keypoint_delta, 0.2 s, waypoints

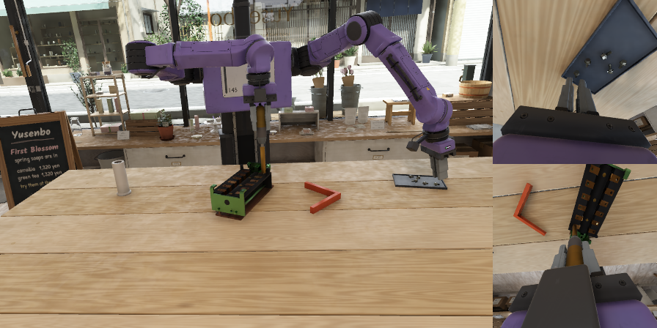R 30 249 991, 1 100 0, -100 1 -2, 30. L 577 433 982, 24 97 3, -14 1 99, 12. Base. Camera 475, -2 35 94, 100 6 0

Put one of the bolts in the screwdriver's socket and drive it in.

R498505499475501501534501502 L501500499498499501498500501 B500500499
